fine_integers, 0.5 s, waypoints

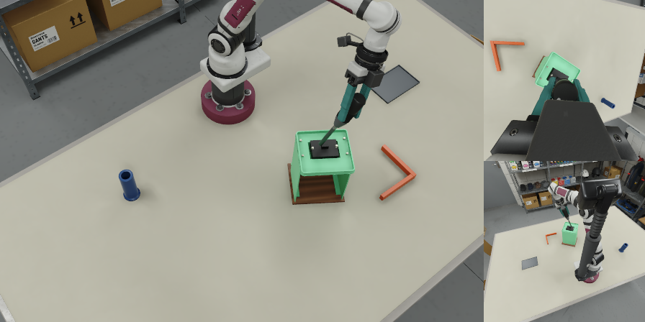R 422 50 1099, 15 -34 -93, -13 -94 32, 36. Camera 899 -643 2135, -43 33 -84, 61 79 0
42186,5050,109948,27865,-1466,2409,3560

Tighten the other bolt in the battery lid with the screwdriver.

42485,4559,111543,30436,-2635,5511,43
